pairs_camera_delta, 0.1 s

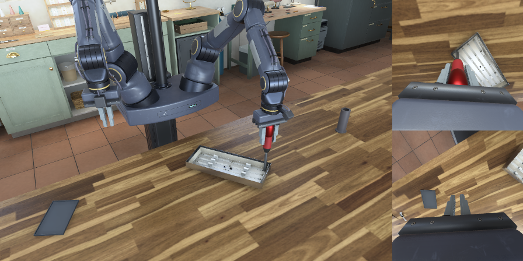R -295 -28 961, 5 85 53, 99 -12 9, 11. L 258 33 1028, 4 84 54, -95 21 -24, 35. Base. Camera 742, -6 -85 -53

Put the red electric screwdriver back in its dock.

R: position x=+0 y=+0 z=+0 | L: position x=+0 y=-3 z=+1 rotation rx=-0.1 ry=+0.2 rz=-0.3 grip=-10 | base forward=+0 left=+0 turn_left=+0.0
